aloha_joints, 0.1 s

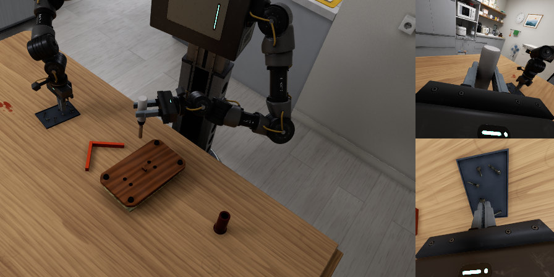R joints 40 58 -67 100 -68 -26 140, 397 -398 39, 3 5 -100, -32 -95 -6, 3. L joints 20 28 -60 125 9 -27 28, 470 -13 304, 66 -75 -3, -75 -66 0, 30. Torso joints 834. Base. Camera 1307 457 1250, -66 -17 -73, -42 89 17
[0.342, 0.493, -1.041, 2.178, 0.149, -0.471, 0.481, 0.28, 0.696, 1.010, -1.176, 1.751, -1.194, -0.453, 2.436, 0.03, 0.834, 0.000, 0.000, 0.000]

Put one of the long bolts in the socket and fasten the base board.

[0.342, 0.493, -1.040, 2.179, 0.149, -0.472, 0.481, 0.00, 0.670, 1.012, -1.148, 1.806, -1.079, -0.382, 2.220, 0.00, 0.834, 0.000, 0.000, 0.000]
